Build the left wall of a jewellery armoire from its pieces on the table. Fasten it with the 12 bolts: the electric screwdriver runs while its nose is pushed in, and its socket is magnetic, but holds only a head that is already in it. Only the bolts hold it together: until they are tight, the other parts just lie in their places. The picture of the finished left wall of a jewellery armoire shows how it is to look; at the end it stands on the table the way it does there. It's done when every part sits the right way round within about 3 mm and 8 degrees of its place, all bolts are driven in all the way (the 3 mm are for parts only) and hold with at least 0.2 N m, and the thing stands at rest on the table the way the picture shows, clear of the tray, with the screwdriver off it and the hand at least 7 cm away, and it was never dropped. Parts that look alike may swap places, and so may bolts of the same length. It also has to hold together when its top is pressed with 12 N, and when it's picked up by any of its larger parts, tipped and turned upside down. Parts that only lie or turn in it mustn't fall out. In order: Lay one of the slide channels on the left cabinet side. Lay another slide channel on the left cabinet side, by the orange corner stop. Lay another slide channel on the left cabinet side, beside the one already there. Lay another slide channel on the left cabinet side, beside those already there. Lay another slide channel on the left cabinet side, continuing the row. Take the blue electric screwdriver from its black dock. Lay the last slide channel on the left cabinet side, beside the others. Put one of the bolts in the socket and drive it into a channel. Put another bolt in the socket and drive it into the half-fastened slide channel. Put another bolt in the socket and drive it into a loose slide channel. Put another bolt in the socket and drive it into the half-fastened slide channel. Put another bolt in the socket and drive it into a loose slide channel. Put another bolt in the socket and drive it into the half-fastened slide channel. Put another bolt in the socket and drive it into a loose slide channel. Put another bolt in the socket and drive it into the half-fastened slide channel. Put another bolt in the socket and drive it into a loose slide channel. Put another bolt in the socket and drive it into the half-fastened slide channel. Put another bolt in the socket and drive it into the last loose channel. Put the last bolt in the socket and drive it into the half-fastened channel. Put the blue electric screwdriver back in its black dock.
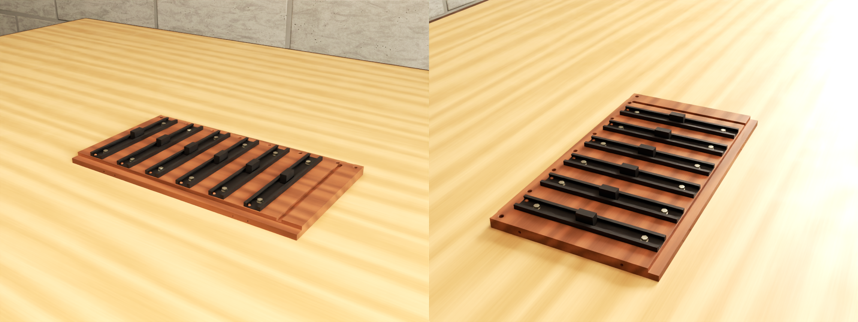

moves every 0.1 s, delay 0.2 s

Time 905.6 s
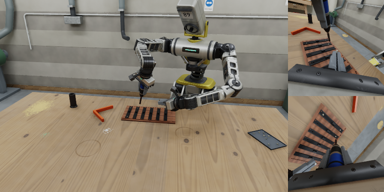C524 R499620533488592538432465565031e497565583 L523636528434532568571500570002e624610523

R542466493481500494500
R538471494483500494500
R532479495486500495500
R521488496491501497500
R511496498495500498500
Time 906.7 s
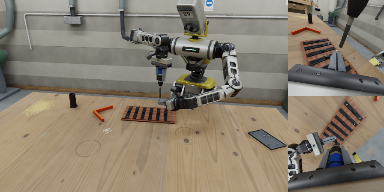C524 R524602530500600500430500572031e489552593 L523636528434532568571500570002e623610523

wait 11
R500500499
R499502499
R498504498
R497505498
R498506498
R499505499
R499504500
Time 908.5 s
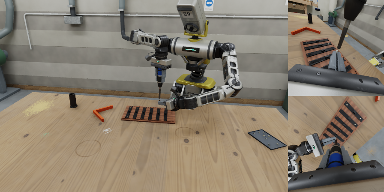C524 R523604529500600500430500572031e489553592 L523636528434532568571500570002e623610523

R500504501
R500504501
R500504500
R500505500
R500505500
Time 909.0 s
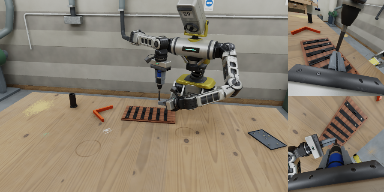C524 R523606529500600500430500572031e489554592 L523637528434532568572500570002e623610523

R500505500
R500506500
L499496500502500503500
L499496501505500505500
R500504501 L499497501508500508500
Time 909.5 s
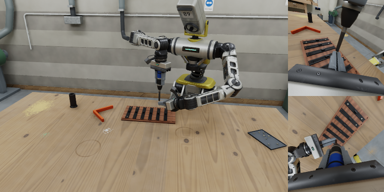C524 R523608529501600500430500572031e489555592 L523637528434533567571500570002e623610523

R500504501500500500500 L498497502511500510500
L498497502512500511500
L498497502511500511500
L499497501509500509500
L499497501506500506500
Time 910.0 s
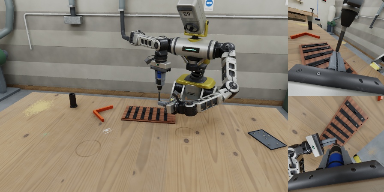C524 R523608529500600500430500572031e488555592 L522637529431514571572499570001e621615527

R500501500
R500499500
R501498500
R501499500
R501500500
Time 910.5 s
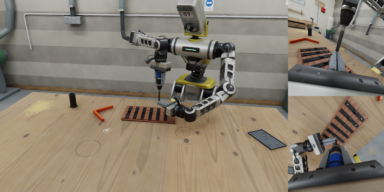C524 R523607529500600500430500572031e488554592 L522636529430502572572500570001e618618529

hold
hold
hold
hold
hold
